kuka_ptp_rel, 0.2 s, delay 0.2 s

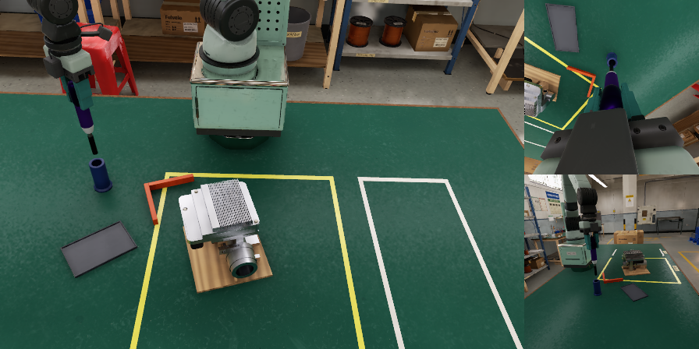R joints 57 20 7 116 -4 44 -8, 258 -353 282, 0 0 -100, -63 -78 1, 35. Camera 1090 14 869, -72 4 -70, 1 100 5

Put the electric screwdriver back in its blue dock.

PTP_REL {A1 0.02, A2 0.18, A3 -0.06, A4 0.05, A5 -0.02, A6 -0.22, A7 -0.07}
GRIP(26.5)
